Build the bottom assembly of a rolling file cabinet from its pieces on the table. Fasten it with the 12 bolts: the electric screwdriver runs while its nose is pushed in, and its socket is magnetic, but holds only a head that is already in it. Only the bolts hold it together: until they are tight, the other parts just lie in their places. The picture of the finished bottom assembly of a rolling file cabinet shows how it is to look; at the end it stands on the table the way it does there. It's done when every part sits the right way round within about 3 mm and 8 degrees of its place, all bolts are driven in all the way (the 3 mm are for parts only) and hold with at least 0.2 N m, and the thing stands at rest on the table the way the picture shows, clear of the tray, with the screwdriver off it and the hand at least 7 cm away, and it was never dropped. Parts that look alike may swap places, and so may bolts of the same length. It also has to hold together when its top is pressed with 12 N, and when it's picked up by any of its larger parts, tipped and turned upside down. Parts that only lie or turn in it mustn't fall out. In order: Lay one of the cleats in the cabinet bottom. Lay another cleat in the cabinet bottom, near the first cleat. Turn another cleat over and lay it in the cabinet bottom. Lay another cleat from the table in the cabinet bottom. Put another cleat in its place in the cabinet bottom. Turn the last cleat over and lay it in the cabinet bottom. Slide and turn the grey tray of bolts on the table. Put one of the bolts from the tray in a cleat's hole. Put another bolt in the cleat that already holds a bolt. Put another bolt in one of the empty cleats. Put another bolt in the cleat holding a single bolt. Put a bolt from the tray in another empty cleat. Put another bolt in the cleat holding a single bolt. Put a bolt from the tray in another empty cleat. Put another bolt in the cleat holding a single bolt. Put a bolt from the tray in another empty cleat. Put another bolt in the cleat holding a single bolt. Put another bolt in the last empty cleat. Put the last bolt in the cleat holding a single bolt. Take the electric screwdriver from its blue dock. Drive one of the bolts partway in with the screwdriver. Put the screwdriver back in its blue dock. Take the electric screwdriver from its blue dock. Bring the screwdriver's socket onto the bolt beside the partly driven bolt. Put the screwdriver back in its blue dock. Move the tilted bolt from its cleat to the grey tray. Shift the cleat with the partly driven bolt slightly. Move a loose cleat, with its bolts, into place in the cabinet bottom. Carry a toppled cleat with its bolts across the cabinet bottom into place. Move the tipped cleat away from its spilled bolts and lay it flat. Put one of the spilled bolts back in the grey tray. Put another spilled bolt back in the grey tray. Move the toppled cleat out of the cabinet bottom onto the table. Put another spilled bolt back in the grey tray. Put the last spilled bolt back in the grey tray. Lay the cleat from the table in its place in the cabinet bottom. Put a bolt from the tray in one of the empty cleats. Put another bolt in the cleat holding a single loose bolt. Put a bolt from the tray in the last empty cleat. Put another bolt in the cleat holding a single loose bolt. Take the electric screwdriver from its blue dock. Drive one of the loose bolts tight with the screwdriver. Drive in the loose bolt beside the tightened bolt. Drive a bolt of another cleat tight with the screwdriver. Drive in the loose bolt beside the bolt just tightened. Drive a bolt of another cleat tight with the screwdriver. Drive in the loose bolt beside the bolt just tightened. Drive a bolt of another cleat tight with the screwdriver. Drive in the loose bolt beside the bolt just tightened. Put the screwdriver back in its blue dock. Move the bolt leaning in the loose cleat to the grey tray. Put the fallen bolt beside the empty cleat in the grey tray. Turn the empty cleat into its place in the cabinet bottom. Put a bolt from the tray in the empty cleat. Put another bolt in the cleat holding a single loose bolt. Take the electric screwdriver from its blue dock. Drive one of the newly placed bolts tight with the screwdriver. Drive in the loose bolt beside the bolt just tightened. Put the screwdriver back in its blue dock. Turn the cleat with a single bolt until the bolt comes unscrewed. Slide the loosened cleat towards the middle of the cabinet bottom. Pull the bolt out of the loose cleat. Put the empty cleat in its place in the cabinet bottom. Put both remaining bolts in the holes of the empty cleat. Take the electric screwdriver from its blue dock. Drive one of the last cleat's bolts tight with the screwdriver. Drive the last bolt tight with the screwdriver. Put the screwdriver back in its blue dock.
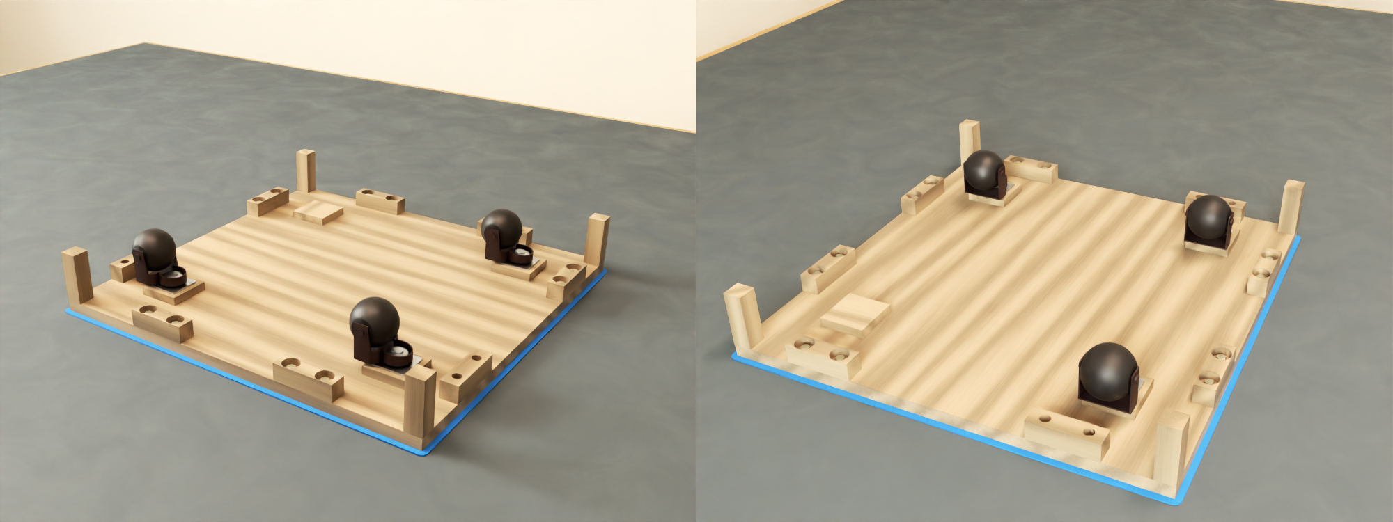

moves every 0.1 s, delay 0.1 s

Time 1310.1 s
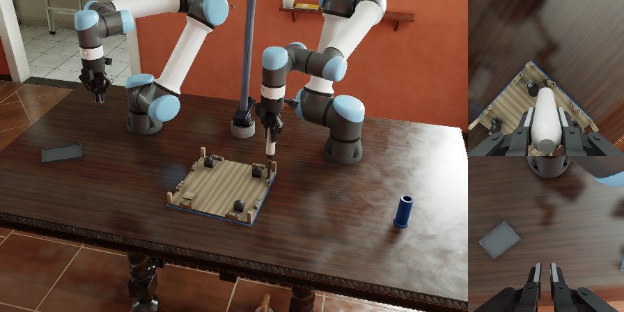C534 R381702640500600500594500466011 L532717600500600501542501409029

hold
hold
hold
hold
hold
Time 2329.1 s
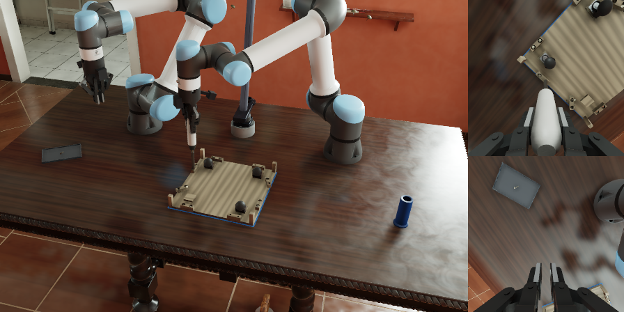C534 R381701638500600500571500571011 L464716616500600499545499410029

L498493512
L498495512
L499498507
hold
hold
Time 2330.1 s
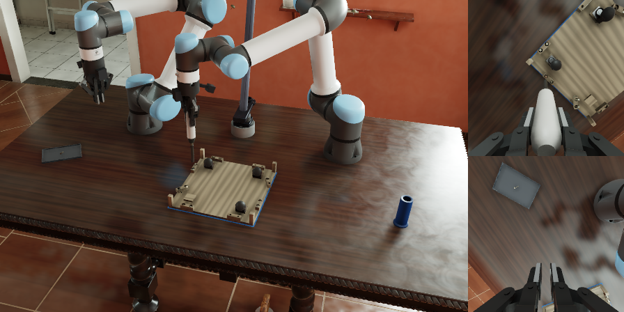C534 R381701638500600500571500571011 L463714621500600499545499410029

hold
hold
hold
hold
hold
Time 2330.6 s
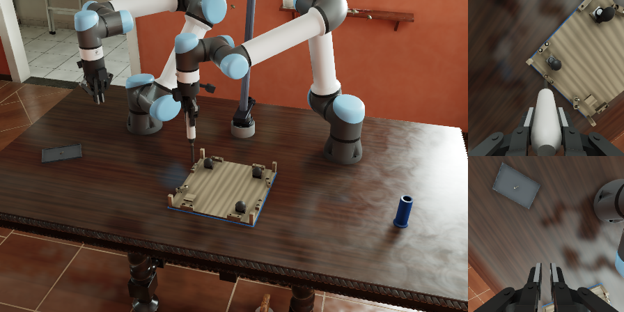C534 R381701638500600500571500571011 L463714621500600499545499410029

hold
hold
hold
hold
hold
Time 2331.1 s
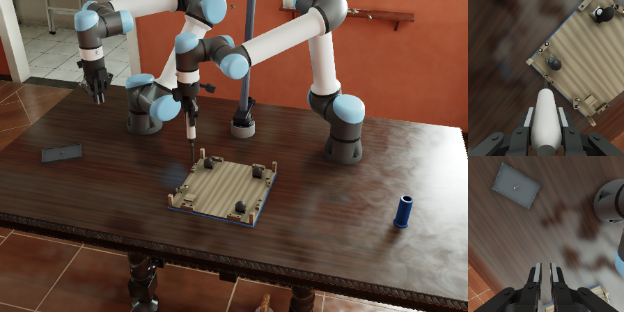C534 R381701638500600500571500571011 L463714621500600499545499410029

hold
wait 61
L501500500
L503502501
L505503502
L506503503
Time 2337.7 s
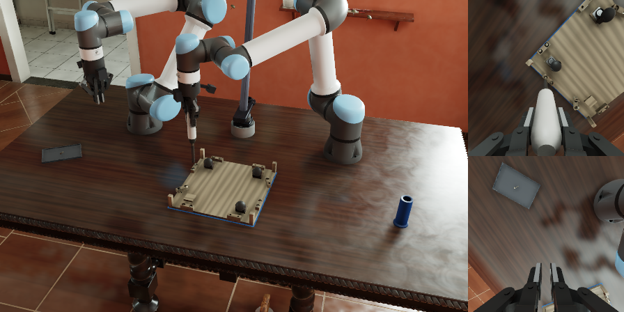C534 R381701638500600500571500571011 L464715621500600499545499410029

L504503502
L502503501
L500502500
L500502500
L500502500
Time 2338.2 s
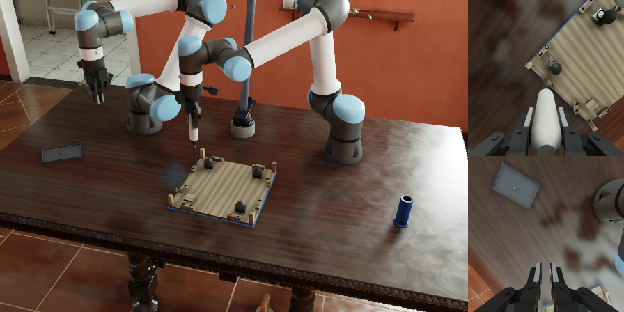C534 R381701638500600500571500571011 L465717622500600499545499410029

hold
L500500500
L500501500
L501501499
hold
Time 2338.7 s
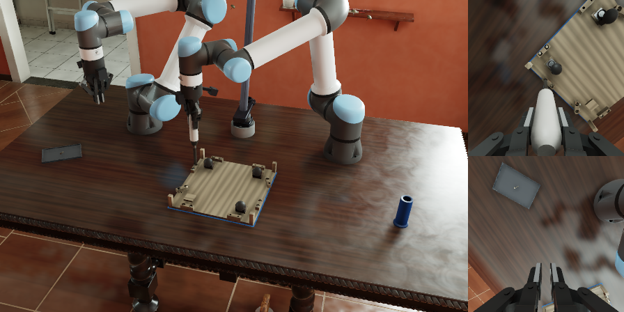C534 R381701638500600500571500571011 L465718622500600499544499410029

hold
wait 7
L501501500
hold
L501501500
hold
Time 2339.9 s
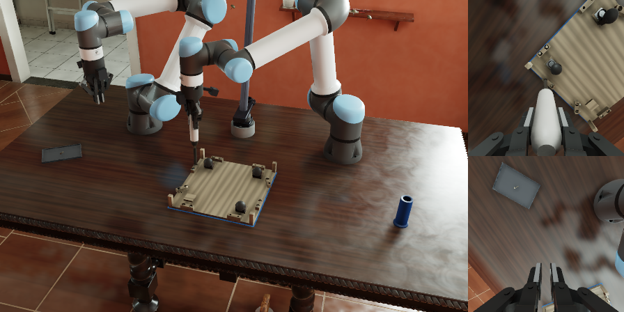C534 R381701638500600500571500571011 L466718622499600499545500410029

hold
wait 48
L500504500
L500507500
L501507500
L501505500
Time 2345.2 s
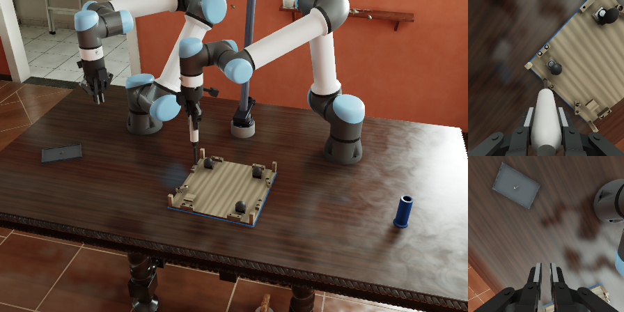C534 R381701638500600500571500571011 L466719622499600499545500410029

L501505500
L500505500
L501505500
L501505500
L501506500
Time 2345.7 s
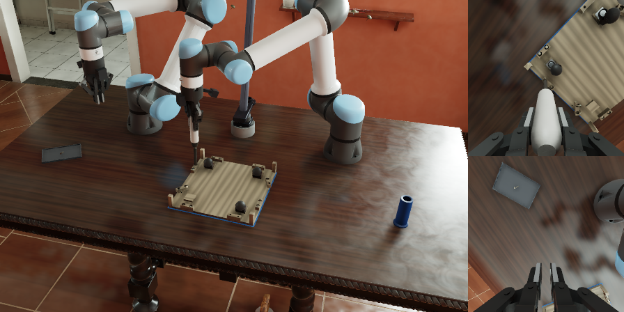C534 R381701638500600500571500571011 L466719622499600499545499410029

hold
hold
hold
L500506501
hold
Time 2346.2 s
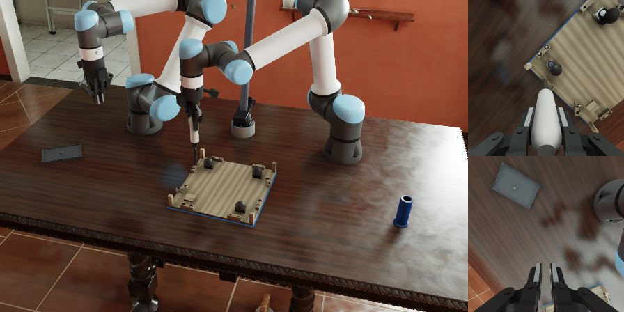C534 R381701638500600500571500571011 L466719622500600499545499410029

L501506500
hold
L501506500
hold
hold
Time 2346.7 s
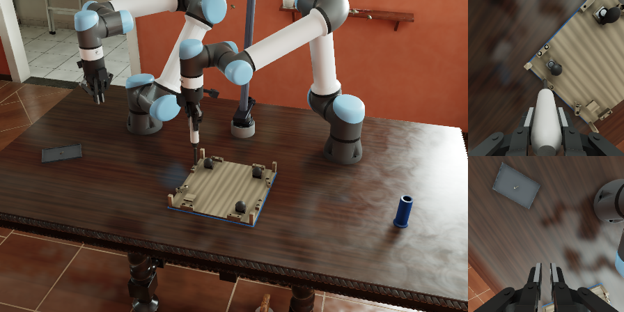C534 R381701638500600500571500571011 L466720622499600499545499410029

hold
hold
hold
hold
hold
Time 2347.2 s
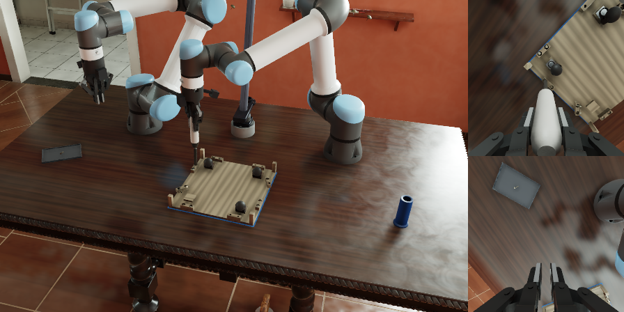C534 R381701638500600500571500571011 L466720622499600499545499410029

hold
L500505500
L500506500
hold
hold
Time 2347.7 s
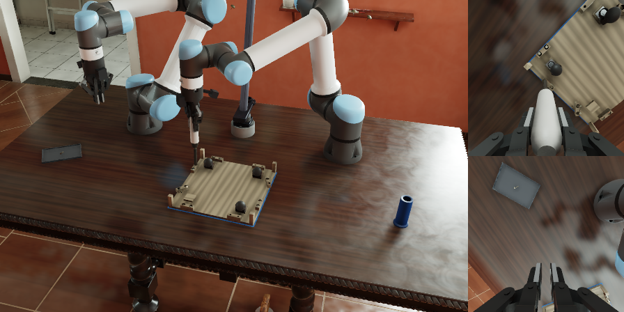C534 R381701638500600500571500571011 L466720622500600499545499410029

hold
hold
L501506501
hold
hold
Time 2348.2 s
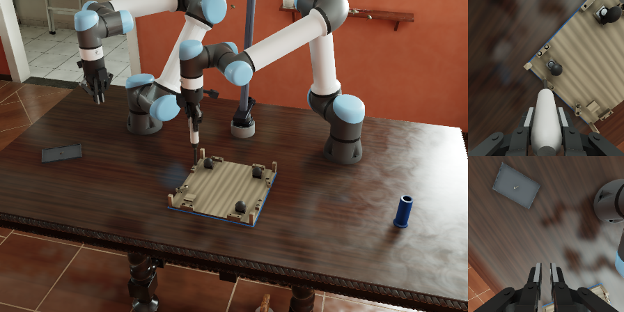C534 R381701638500600500571500571011 L466720622499600499545499410029

hold
hold
L501506500
hold
hold
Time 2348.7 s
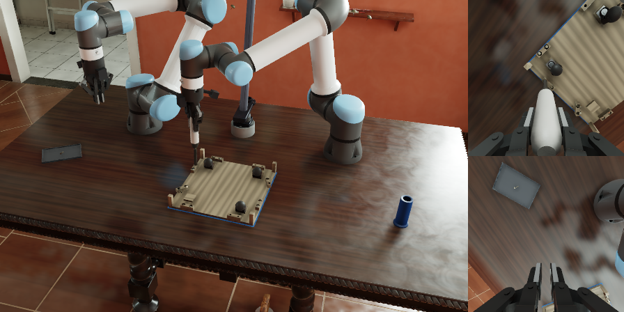C534 R381701638500600500571500571011 L466720622499600499545499410029

hold
L500506500
L500507500
L501506500
hold
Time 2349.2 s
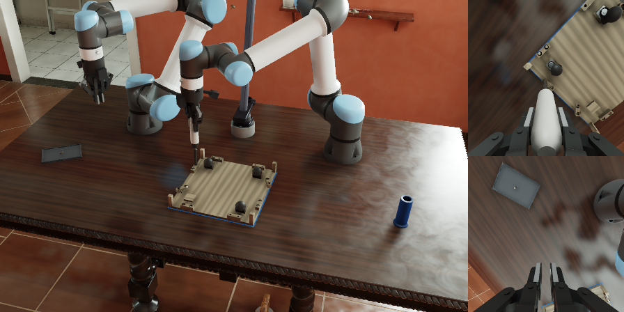C534 R381701638500600500571500571011 L466720622499600499545499410029

hold
hold
L500506500
L500506500
hold
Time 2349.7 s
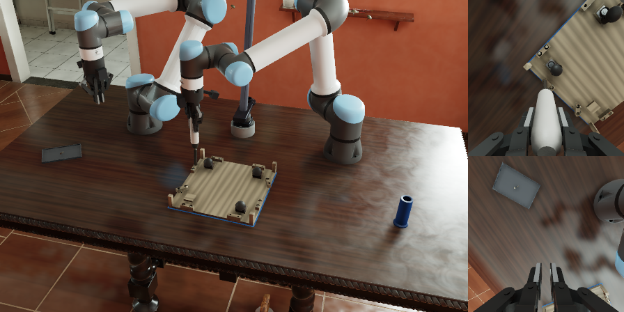C534 R381701638500600500571500571011 L466721622499600499545499410029

hold
L501506501
hold
L501506500
hold
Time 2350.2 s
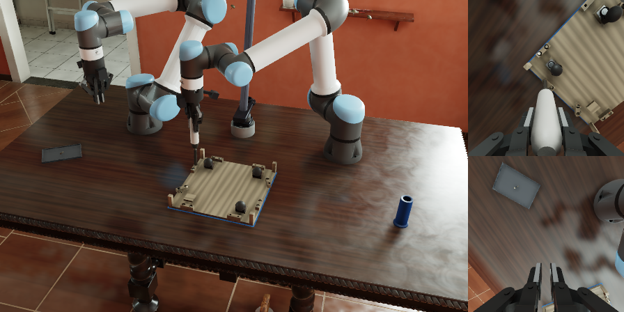C534 R381701638500600500571500571011 L466721622499600499545499410029

hold
hold
L500507500
hold
hold
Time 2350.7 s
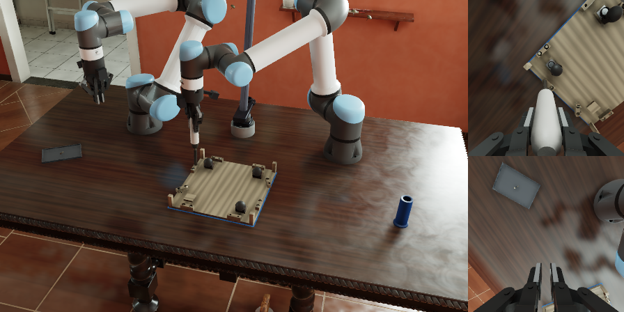C534 R381701638500600500571500571011 L466721622500600499545499411029

L501506501
hold
hold
hold
hold
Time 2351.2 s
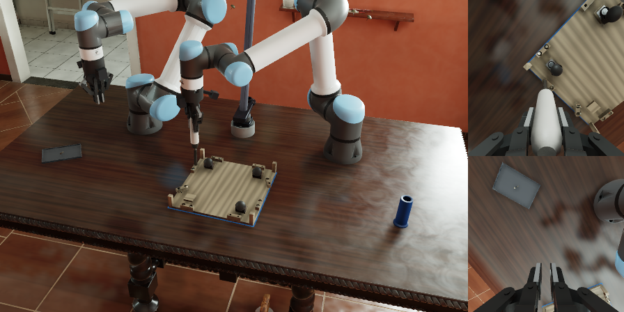C534 R381701638500600500571500571011 L466721622499600499545499410029

hold
L501507500
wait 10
L501506500
L500504500
L500501500
L501493500
L502485501
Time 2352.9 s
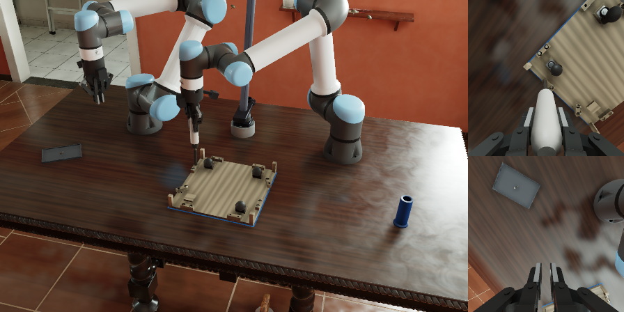C534 R381701638500600500571500571011 L466720622499600499545499410029

L504475503
L507467506
L513469511
L518475514
L520490516
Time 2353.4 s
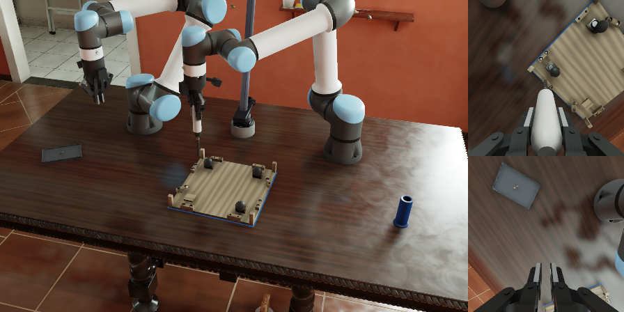C534 R381701638500600500571500571011 L471707625500600499544499410029

L520503517
L517514514
L512518510
L506517506
L502512503
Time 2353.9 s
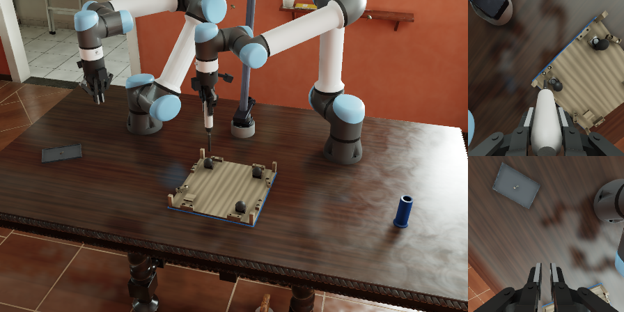C534 R381701638500600500571500571011 L479712632500600499545499410029

L501506501
hold
hold
L500499500
hold
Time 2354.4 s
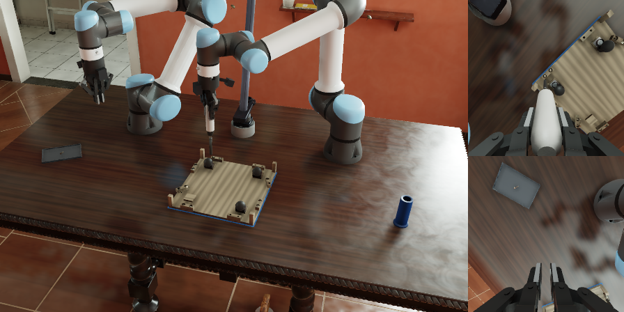C534 R381701638500600500571500571011 L480714633500600499545499410029

hold
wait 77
L501500501
L503501502
L505503503
L506504503
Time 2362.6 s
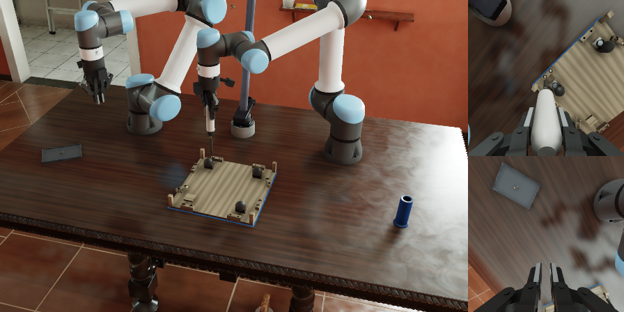C534 R381701638500600500571500571011 L480715633500600499545499410029

L505504503
L503503501
L501502500
L501502500
L500502500
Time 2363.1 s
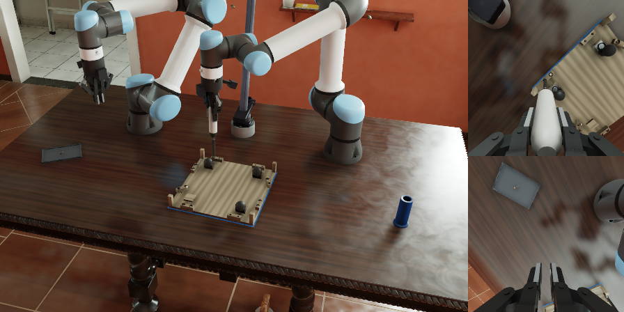C534 R381701638500600500571500571011 L482717634500600499545499410029

L500502501
L500501501
L500501500
hold
L500501500
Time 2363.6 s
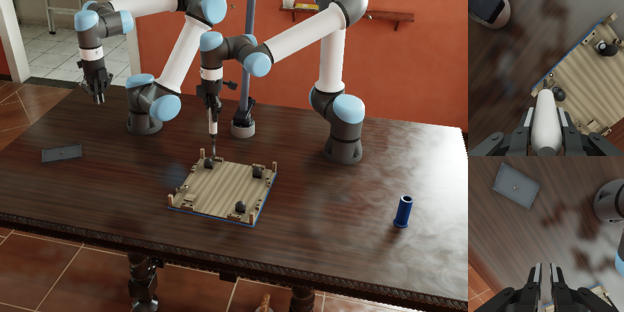C534 R381701638500600500571500571011 L482718634500600499544499410029

hold
L500502500
hold
hold
L500501500
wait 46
L500503500
L500506500
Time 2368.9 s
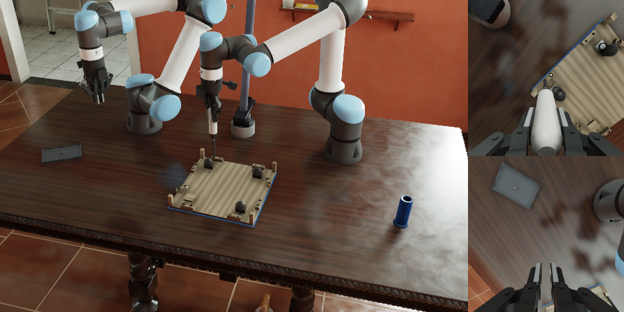C534 R381701638500600500571500571011 L482718634500600499544499410029

L500507500
L500506501
hold
L501504500
hold
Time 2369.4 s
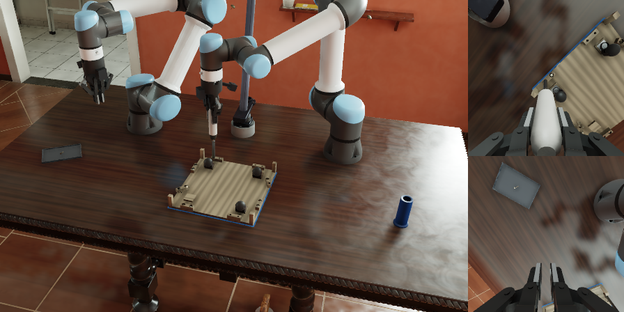C534 R381701638500600500571500571011 L482719634500600499544499410029

L501505500
hold
L501505500
L501506500
hold
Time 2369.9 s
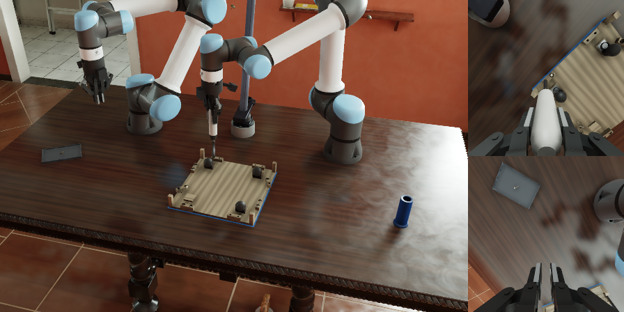C534 R381701638500600500571500571011 L482720634499600499545499410029

hold
hold
L501506500
hold
hold
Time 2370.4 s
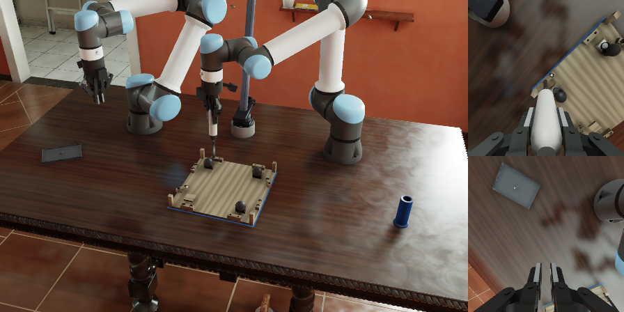C534 R381701638500600500571500571011 L482720634499600499545499410029

hold
hold
hold
hold
hold
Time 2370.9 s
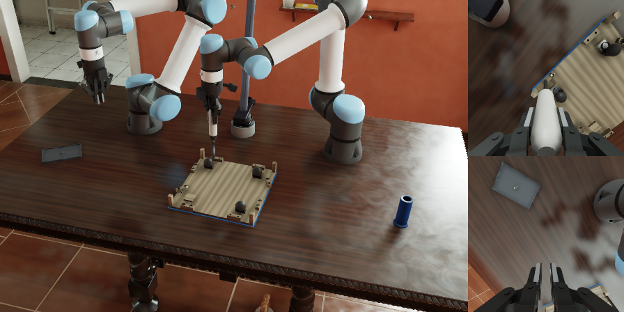C534 R381701638500600500571500571011 L482720634499600499545499410029

hold
hold
L501502500
L501498500
L500496500
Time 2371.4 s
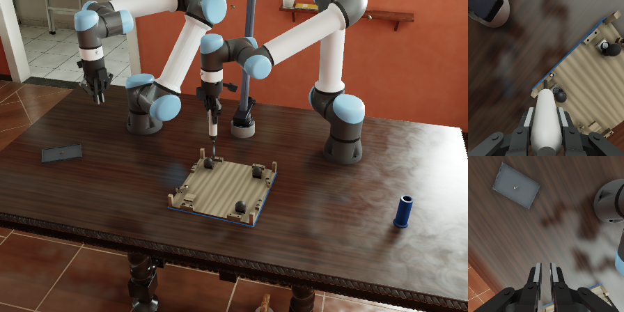C534 R381701638500600500571500571011 L482719634499600499545499410029

L500495500
L499494500
hold
hold
hold
